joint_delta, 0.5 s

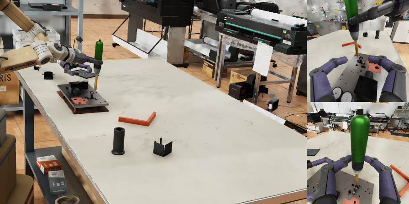R joints 43 28 -37 90 -33 -15 141, 594 -89 974, 68 68 -27, 70 -71 -2, 27, tips 0 -22 145, 0 22 146. L joints 45 21 -78 87 12 -15 139, 532 -33 898, 69 -70 -17, -71 -70 0, 47, tips 0 32 130, 0 -31 131. Torso joints 473. Base. Camera 765 -1979 1457, 5 94 -33, 100 -2 8

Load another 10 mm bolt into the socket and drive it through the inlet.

R500501500502500500501485t500528487i500461479 L513464507448484515506501t500500500i500500500
